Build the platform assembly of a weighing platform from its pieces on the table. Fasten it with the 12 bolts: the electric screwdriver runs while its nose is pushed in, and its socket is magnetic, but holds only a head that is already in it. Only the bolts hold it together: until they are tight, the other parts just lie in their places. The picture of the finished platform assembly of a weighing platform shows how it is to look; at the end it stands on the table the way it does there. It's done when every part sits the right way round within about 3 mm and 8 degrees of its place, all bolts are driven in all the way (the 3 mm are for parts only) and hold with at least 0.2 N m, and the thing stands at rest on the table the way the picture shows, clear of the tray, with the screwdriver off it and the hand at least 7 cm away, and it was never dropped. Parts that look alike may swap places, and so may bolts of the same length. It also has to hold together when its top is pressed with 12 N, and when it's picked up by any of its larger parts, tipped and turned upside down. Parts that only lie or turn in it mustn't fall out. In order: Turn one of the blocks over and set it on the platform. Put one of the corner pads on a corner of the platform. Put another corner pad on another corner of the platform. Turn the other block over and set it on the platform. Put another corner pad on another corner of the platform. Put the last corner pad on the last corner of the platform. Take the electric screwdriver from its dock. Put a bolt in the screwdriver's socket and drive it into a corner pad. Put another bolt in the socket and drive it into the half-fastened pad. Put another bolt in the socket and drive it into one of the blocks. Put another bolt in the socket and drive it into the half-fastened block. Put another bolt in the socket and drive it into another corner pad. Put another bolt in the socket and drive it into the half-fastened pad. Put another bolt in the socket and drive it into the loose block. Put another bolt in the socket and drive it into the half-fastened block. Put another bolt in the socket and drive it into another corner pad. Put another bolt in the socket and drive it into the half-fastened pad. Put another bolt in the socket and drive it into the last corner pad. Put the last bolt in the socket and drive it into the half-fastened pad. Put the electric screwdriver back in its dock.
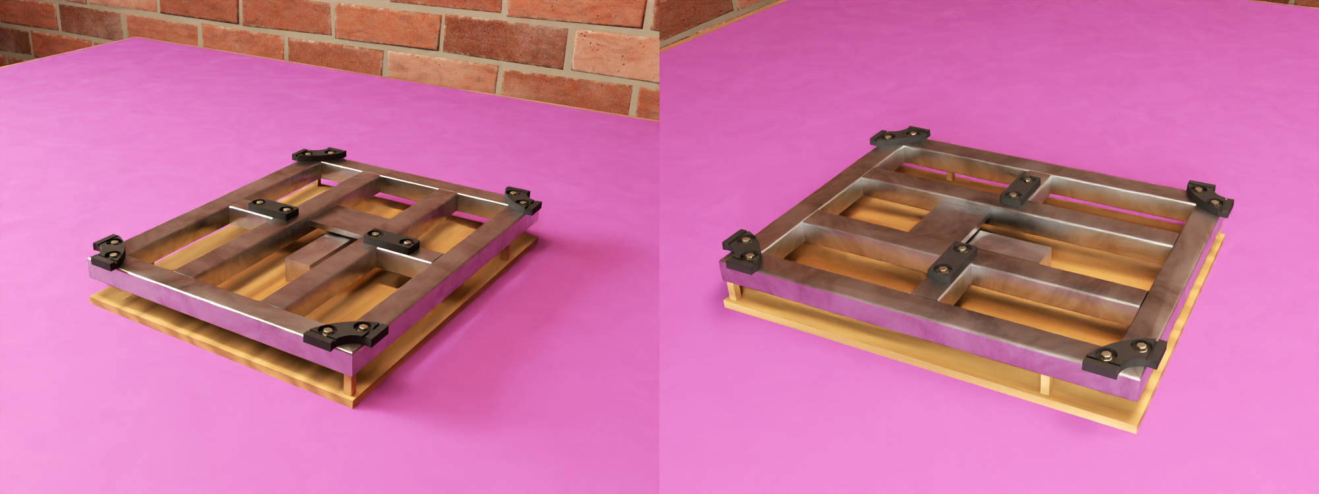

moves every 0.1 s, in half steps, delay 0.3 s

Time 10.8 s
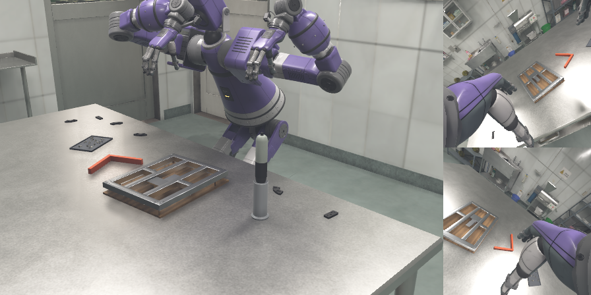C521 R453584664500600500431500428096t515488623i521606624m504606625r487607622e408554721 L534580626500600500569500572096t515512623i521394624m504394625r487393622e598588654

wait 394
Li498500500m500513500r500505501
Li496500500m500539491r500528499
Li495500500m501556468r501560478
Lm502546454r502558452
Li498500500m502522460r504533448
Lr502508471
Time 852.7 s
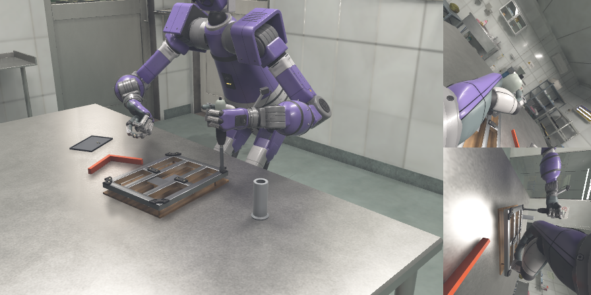C521 R430635632470557424593500463000t518540606i519553608m506544570r490541563e413618748 L488604602409498541541505591000t535435602i520461566m505462566r491465560e585623663

L500508498r499491493
Rt499501499
hold
L500508500
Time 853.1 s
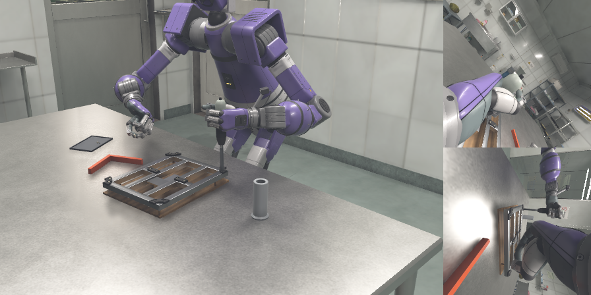C521 R430635632470557424593500463000t518540606i519553608m506544570r490541563e413618748 L488604602409498541541505591000t535435602i520461566m505462566r490465560e585623664

Rt500501500
hold
L502508500r500491493
Lm500492492
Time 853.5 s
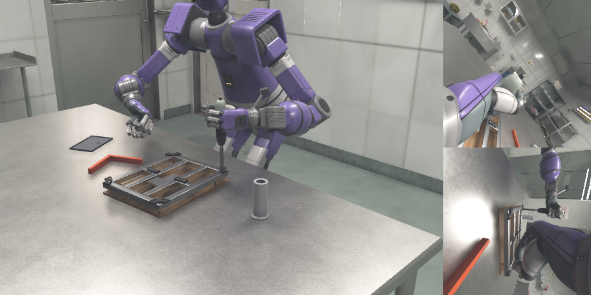C521 R430635632470557424593500463000t517540606i519553608m506544570r490541563e413618748 L488604602409498541541504591000t535435602i520461566m505462566r490465560e585623663

L500508498
L500508498
hold
L500508500
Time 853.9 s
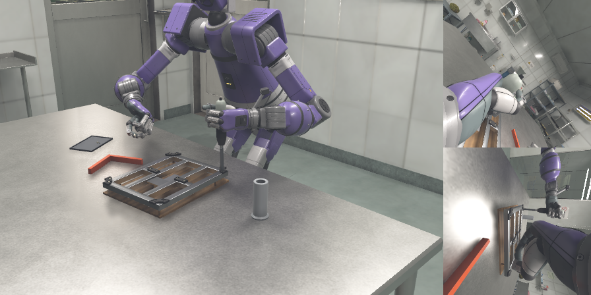C521 R430635632470557424593500463000t517540606i519553608m506544570r490541563e413618748 L488604602409498541541505591000t535435602i520461566m505462566r491465560e585623664

Lr499491493
hold
hold
L500508500
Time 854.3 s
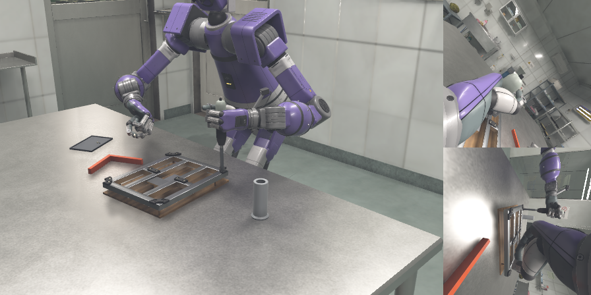C521 R430635632470557424593500463000t517540606i519553608m506544570r490541563e413618748 L488604602409498541541505591000t535435602i520461566m505462566r491465560e585623664

hold
hold
hold
hold
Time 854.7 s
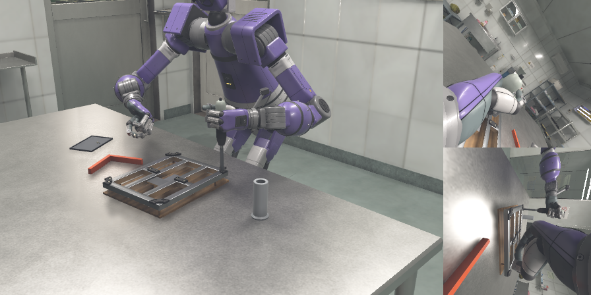C521 R430635632470557424593500463000t517540606i519553608m506544570r490541563e413618748 L488604602409498541541505591000t535435602i520461567m505462566r491465560e585623664

hold
hold
hold
hold
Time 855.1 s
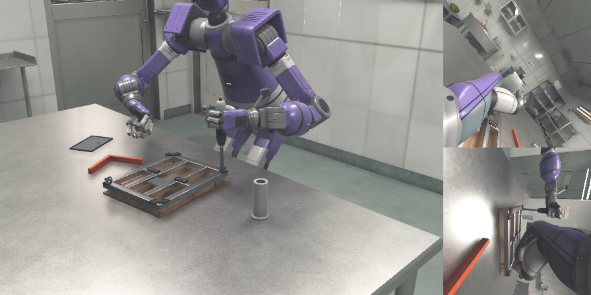C521 R430635632470557424593500463000t517540606i519553608m506544570r490541563e413618748 L488604602409498541541505591000t535435602i520461567m505462566r491465560e585623664

hold
hold
Li501493490
hold
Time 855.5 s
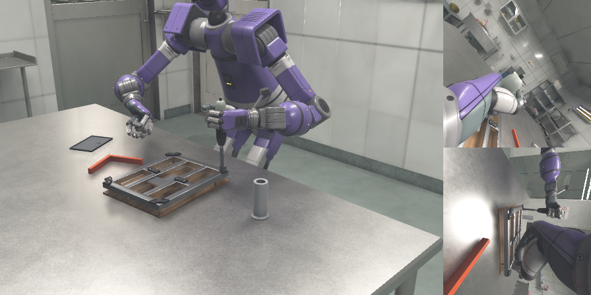C521 R430635632470557424593500463000t517540606i519553608m506544570r490541563e413618748 L488604602409498541541505591000t535435602i520461567m505462566r491465560e585623664

Lr498491493
hold
hold
Lr499491493
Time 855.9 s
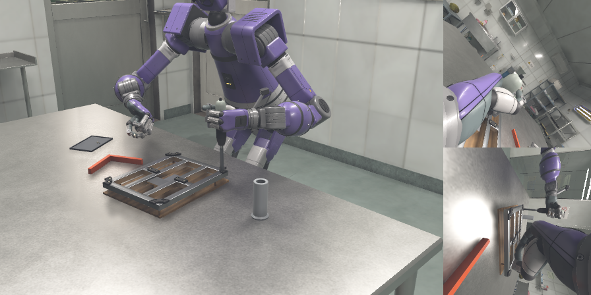C521 R430635632470557424593500463000t517540606i519553608m506544570r490541563e413618748 L488604602409498541541505591000t535435602i520461566m505462566r490465560e585623664

hold
hold
Rt501501499
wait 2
Li501492491
Lr500491493
hold
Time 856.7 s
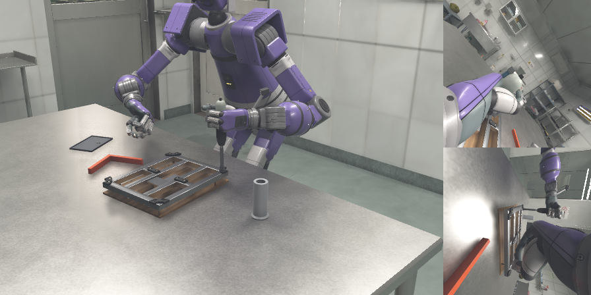C521 R430635632470557424593500463000t518540606i519553608m506544570r490541563e413618748 L488604602409498541541505591000t535435602i520461566m505462566r490465560e585623664

hold
hold
hold
hold
Lr499491493
hold
Lm500491493
hold
hold
hold
hold
Rt500501500
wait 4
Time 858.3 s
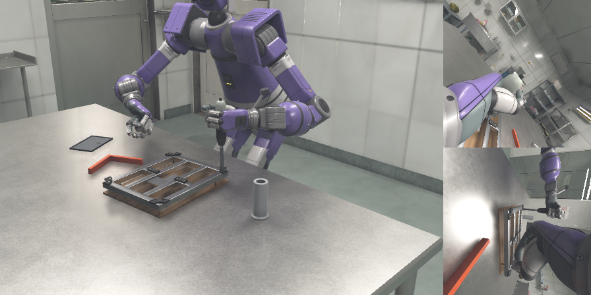C521 R430635632470557424593500463000t518540606i519553608m506544570r490541563e413618748 L488604602409498541541505591000t535435602i520461566m506462566r491465560e585623664

L502500498
L504494498e502496500
L504488498m499491492
L502478498
L500456500r499491493
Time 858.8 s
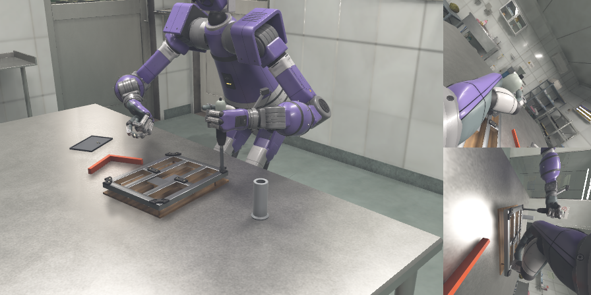C521 R430635632470557424593500463000t518540606i519553608m506544570r490541563e413618748 L488604602409498541541505591000t535435602i520461566m506462566r491465560e585623663

L494442504500502500500i500492491e522470470
L476432510500506502500
L456426521500510504500
L436440529500512506500i501492491m500492492
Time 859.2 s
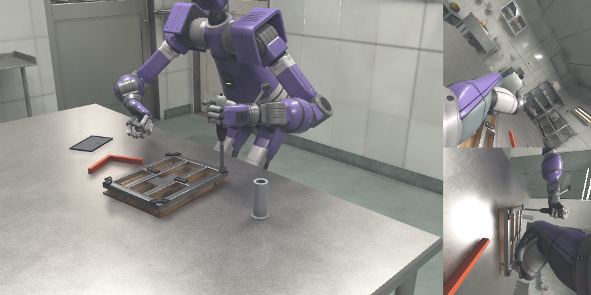C521 R430635632470557424593500463000t518540606i519553608m506544570r490541563e413617748 L489600602409496541541504591000t535435602i520461566m505462566r490465560e586621662

L422456535502516508500e473484438
L413468539504520510500m501491492
L411478541504524512500e435514449
L411484541504526514500
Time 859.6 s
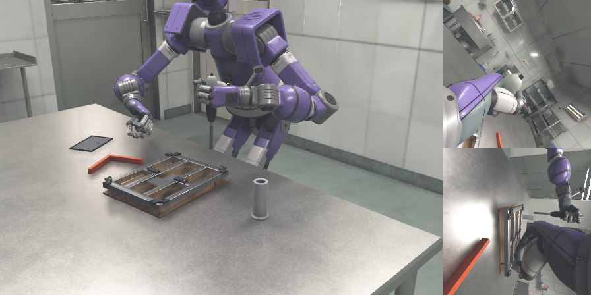C521 R430635632470557424593500463000t518540606i519553608m506544570r490541563e413617748 L480584606412493548547505588000t535435602i520461566m505462566r490465560e587615651

L407484541506526514500
Rt499501499 L409488539506526512500
L409488541506528512500
L409486541506524510500
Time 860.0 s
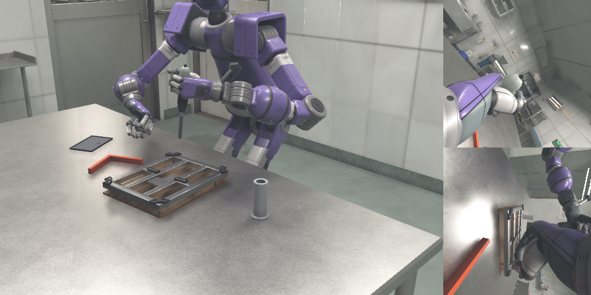C521 R430635632469557424593500463000t518540606i519553608m506544570r490541563e413617748 L464579615422484560560507580000t535435602i520461566m506462566r490465560e573618640

L409484541506522508500
L417484539506518506500e410504491
L428486537504514504500i502492491
L438490531502508504500
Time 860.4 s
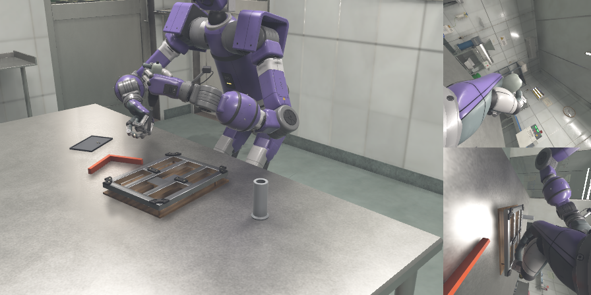C521 R430635632470557424593500463000t517540606i519553608m506544570r490541563e413617748 L442575625439472575575510565000t535435602i520461566m506462566r490465560e549624636

L450492525502504502500
L464494518500502500500
L474494512i501492491
L488496506e492494496
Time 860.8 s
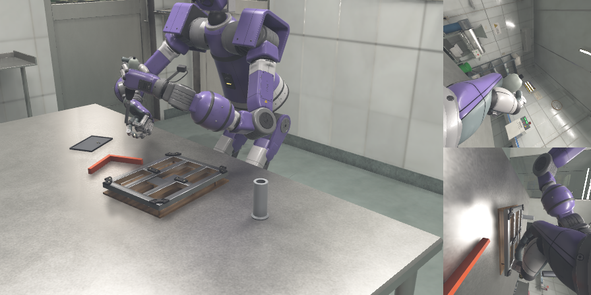C521 R430635632470557424593500463000t517540606i519553608m506544570r490541563e413617748 L426572633450467580582511556000t535435602i521461566m506462566r490465560e532625636

hold
Lm499491493
hold
hold
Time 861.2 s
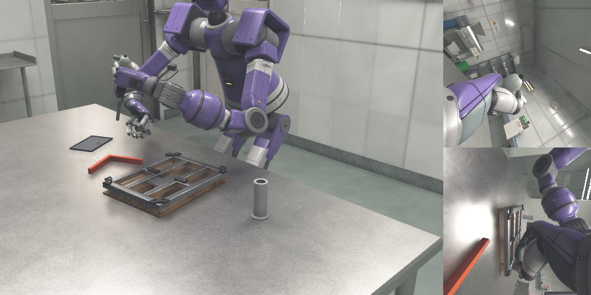C521 R430635632470557424593500463000t517540606i519553608m506544570r490541563e413617748 L421571636451466580582511555000t535435602i521461566m506462566r490465560e526624636

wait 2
Rt501501500
Li500492491
Lm500492492
hold
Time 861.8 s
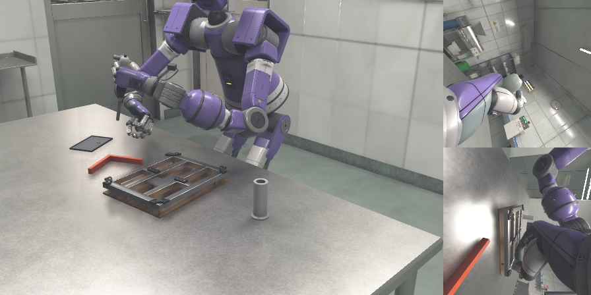C521 R430635632470557424593500463000t517540606i519553608m506544570r490541563e413617748 L421571636451466580582511556000t535435602i520461566m505462566r490465560e527624636

hold
Li501492491m501491492
hold
hold
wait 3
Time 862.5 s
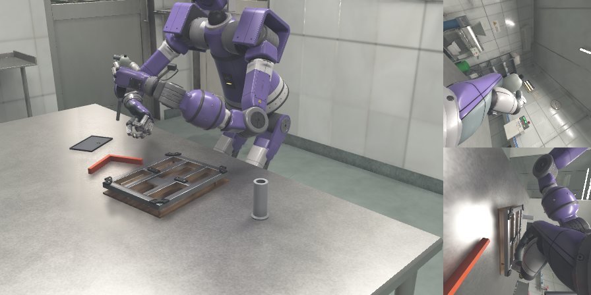C521 R430635632470557424593500463000t518540606i519553608m506544570r490541563e413617748 L421571636450466580582511556000t535435602i521461566m506462566r490465560e527624636

hold
hold
hold
Li502492491
Lm500491492
hold
hold
Rt500501499 Li501492491
Lm499491492
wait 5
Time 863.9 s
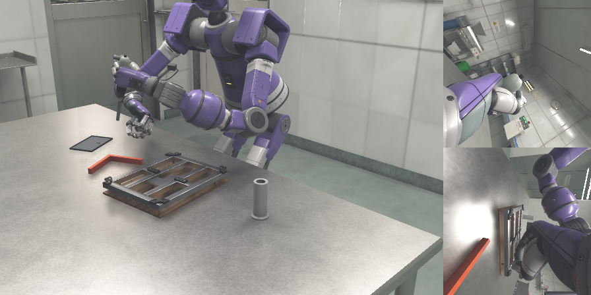C521 R430635632470557424593500463000t518540606i519553608m506544570r490541563e413617748 L421571636450466580582511556000t535435602i520461566m505462566r490465560e527624636

hold
Li500492491
hold
Lm500491492
Li501492491
hold
Lm501491492r500491493
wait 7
Lr499491493
Lm499491492
hold
hold
hold
Li502492491
hold
hold
Li501492491
Lm501491492
hold
hold
Lr499491493
hold
hold
L500500500
L502504500500498496500m499491492
L500508498500492490500
L494510496502486484500e538476463
L488512496504484480500i500492491
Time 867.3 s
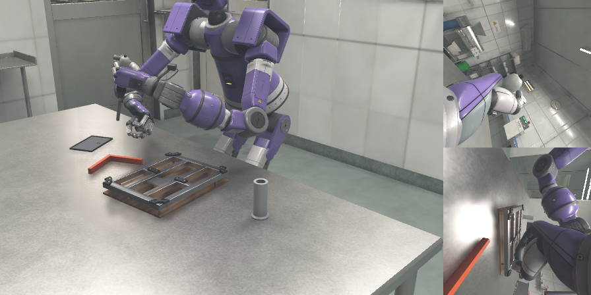C521 R430635632470557424593500463000t518540606i519553608m506544570r490541563e413617748 L421571636450466580582511556000t535435602i520461566m506462566r490465560e527624636

L488512492504482480500
L488512490504484480500e531446450
L490512492504486482500
R500500500 L486516486506482480500i501492491
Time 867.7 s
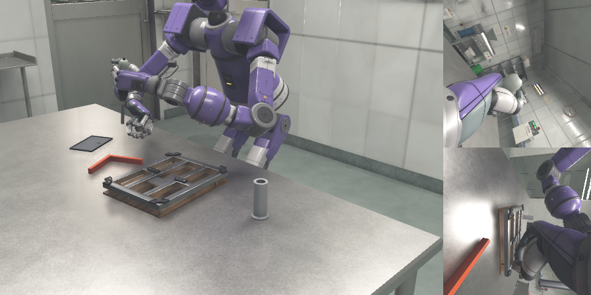C521 R430635632470557424593500463000t518540606i519553608m506544570r490541563e413617748 L418574635439471573577499564000t535435602i520461566m505462566r490465560e533619630

L484520478508476476500
L486522472510476474500m501491492
L490518474510480478500
L496514480508484486500
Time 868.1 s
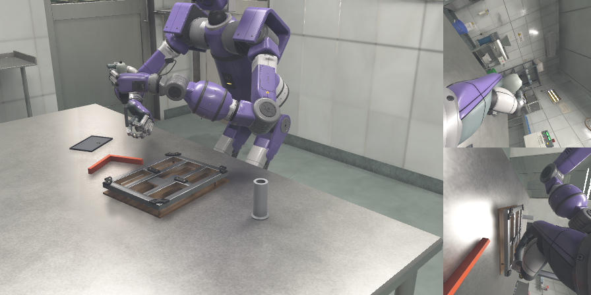C521 R430635632470557424593500463000t518540606i519553608m506544570r490541563e413617748 L416577633428477566569489571000t535435602i520461566m505462566r490465560e536614625

L500510490504490492500
L500506496
hold
L500500500500500498500
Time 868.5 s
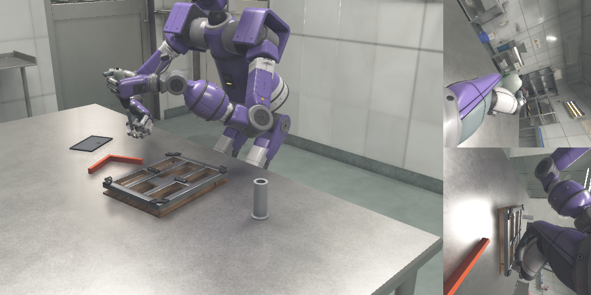C521 R430635632470557424593500463000t518540606i519553608m506544570r490541563e413617748 L413582627416485552554473580000t535435602i520461566m506462566r490465560e530621633

hold
hold
Li502492491
hold
Lm500491493
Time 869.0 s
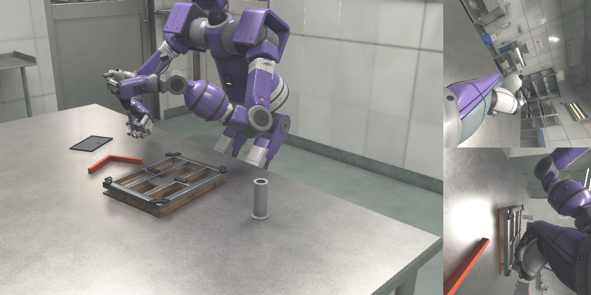C521 R430635632470557424593500463000t518540606i519553608m506544570r490541563e413617748 L413582626415486551553472580000t535435602i520461566m506462566r490465560e530622633

hold
Li501492491
Lm499491492
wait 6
Li500492491
hold
Lm501491492
Lr499491492
Li501492491
hold
hold
hold
hold
Lr499491493
hold
hold
Lm500491492
hold
Li502492491
hold
hold
Li501492491
Lm499491493
hold
hold
hold
hold
hold
Lm500491492
hold
hold
Lm501491492
Li500492491
hold
hold
Li501492491
Lr499491494
hold
hold
hold
hold
hold
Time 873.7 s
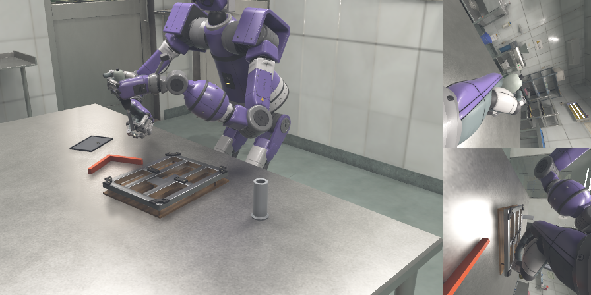C521 R430635632470557424593500463000t518540606i519553608m506544570r490541563e413617748 L413582626415485551553472580000t535435602i520461566m506462566r490465560e530622633

Lm500491492
hold
Lr500491493
hold
R500494498500496498500 Lm499491493
R498486496500490498500
R496484494500486498500
R496484494498486498500 Lr499491493
R500486496
R500490498 Li502492491
